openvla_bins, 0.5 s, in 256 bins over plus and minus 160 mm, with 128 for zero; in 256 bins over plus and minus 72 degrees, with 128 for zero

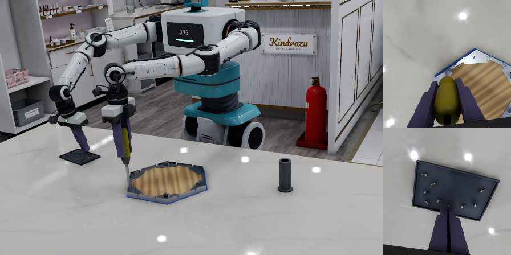R -428 83 1920, 26 82 52, -80 -11 58, 2. L -218 77 1553, 8 94 33, 40 -33 85, 34. Base. Camera 721, -7 -94 -34

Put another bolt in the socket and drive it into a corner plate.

142 97 136 92 110 105 0 128 129 128 128 118 125 48 128 128 128
